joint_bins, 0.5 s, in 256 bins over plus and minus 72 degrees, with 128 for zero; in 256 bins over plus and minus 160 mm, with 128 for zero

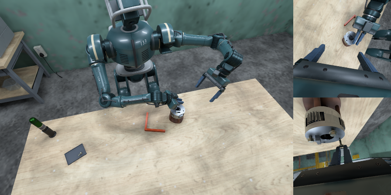R joints 55 0 -68 86 75 -59 151, 382 227 134, -12 78 -62, -99 -15 0, 10. L joints 74 74 -56 101 111 -89 -46, 443 321 269, 13 -48 -87, -97 -26 0, 104. Torso joints 353. Base. Camera 873 -53 907, -59 8 -80, 21 98 -5

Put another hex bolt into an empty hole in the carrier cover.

113 134 136 130 140 142 105 1 128 128 128 128 128 128 128 242 128 128 128 128
